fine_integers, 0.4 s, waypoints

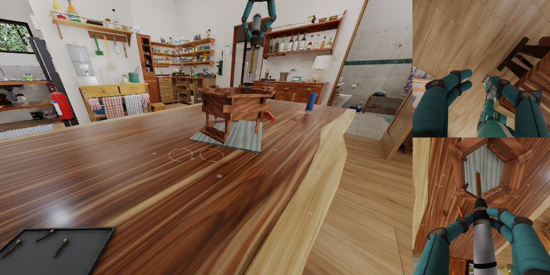R 484 -616 366, 12 -11 -99, 87 50 5, 20, tips 0 -20 145, 12 17 146, -12 18 146. L 419 524 292, 0 0 -100, 55 -83 0, 33, tips 0 26 146, 12 -24 147, -12 -24 146. Base. Head -44 25. Camera 169 -64 235, 65 -63 -42, -70 -72 0
48391,-61643,36629,14989,25787,-458,2036,0,-1968,14489,1152,1727,14629,-1152,1830,14608,41940,52385,29155,30063,9069,-39,3314,0,2599,14583,1152,-2438,14711,-1151,-2413,14629,0,0,0,-7691,4347

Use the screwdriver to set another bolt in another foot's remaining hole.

53129,-66182,37964,11497,23478,-2529,578,0,540,13284,1151,-72,13923,-1152,-488,13579,41909,52401,29189,30044,9072,-33,3306,0,2592,14586,1151,-2447,14705,-1151,-2401,14634,-6,4,1,-7688,4347
